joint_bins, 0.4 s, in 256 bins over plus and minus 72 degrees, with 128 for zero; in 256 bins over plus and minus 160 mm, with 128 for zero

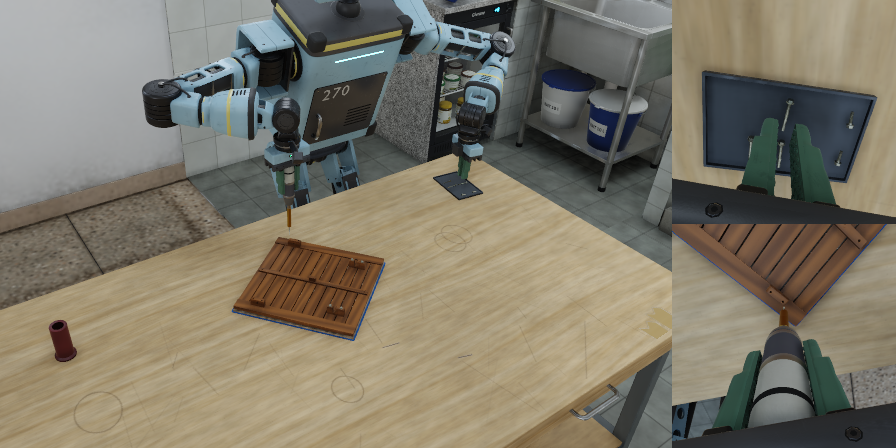R joints 96 83 -81 140 -95 88 56, 309 -337 204, 1 0 -100, 2 -100 0, 31. L joints 72 72 -87 129 -121 72 140, 308 319 43, 0 0 -100, 98 -20 0, 12. Torso joints 460. Base. Camera 1628 -1096 1143, -67 47 -57, 56 83 3

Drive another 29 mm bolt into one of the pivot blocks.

128 128 128 128 128 128 128 3 126 126 127 125 126 126 128 27 128 128 128 128
